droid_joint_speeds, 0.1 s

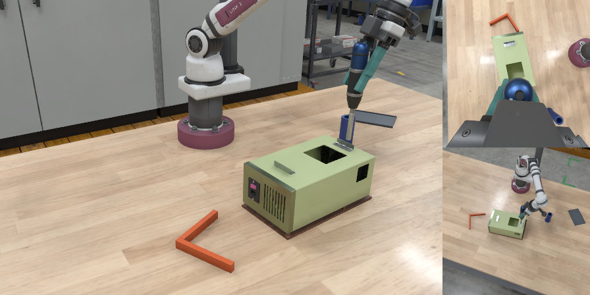R joints -27 45 48 -65 128 80, 440 130 275, -9 -41 -91, -98 19 1, 34. Camera 1120 -579 583, -78 44 -44, 49 87 0

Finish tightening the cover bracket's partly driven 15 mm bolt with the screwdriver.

[0.00, 0.00, 0.00, 0.00, 0.00, 0.00, 1.00]
